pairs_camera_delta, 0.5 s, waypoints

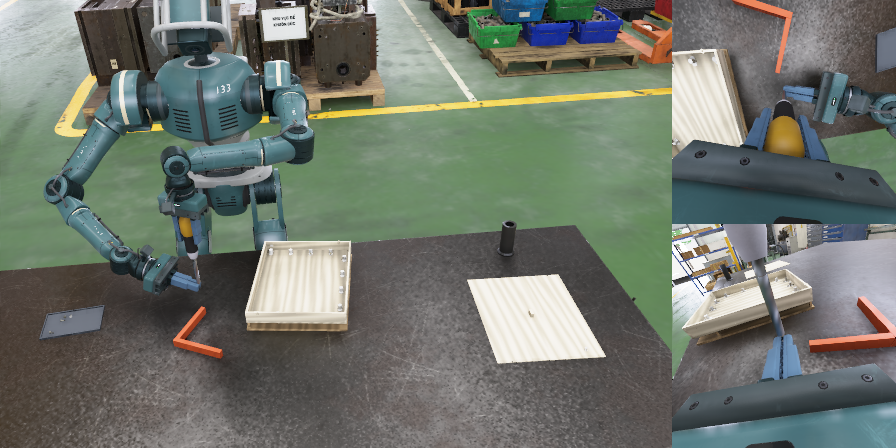R -372 163 1564, 95 32 -5, -22 54 -81, 2. L -366 33 1477, 3 85 53, -94 -16 31, 36. Base. Camera 1035, -4 -83 -55

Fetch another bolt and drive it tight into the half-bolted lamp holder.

R: position x=+0 y=-2 z=-1 rotation rx=-0.2 ry=+0.2 rz=-0.4 grip=-2 | L: position x=+0 y=+3 z=+2 rotation rx=+0.1 ry=+0.1 rz=-0.1 grip=-36 | base forward=+0 left=+0 turn_left=+0.0
